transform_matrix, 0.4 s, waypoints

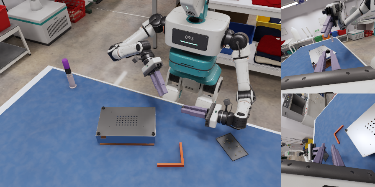R 476 0 267, 48 67 -56, -11 -59 -80, 26. L 473 119 200, 5 -99 -13, -99 -4 -13, 17. Base. Camera 1268 360 1111, -61 -38 -70, -49 87 -5
right matrix: 0.868 -0.105 0.485 0.476 -0.447 -0.589 0.673 0.000 0.214 -0.801 -0.558 0.267; gripper: 0.026
left matrix: -0.123 -0.991 0.053 0.473 -0.136 -0.036 -0.990 0.119 0.983 -0.129 -0.131 0.200; gripper: 0.017
base: 0.000 0.000 0.000

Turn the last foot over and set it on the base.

right matrix: 0.871 -0.104 0.480 0.470 -0.444 -0.582 0.681 0.012 0.209 -0.806 -0.553 0.260
left matrix: 0.216 -0.959 0.182 0.460 0.102 -0.163 -0.981 0.057 0.971 0.230 0.063 0.228; gripper: 0.012
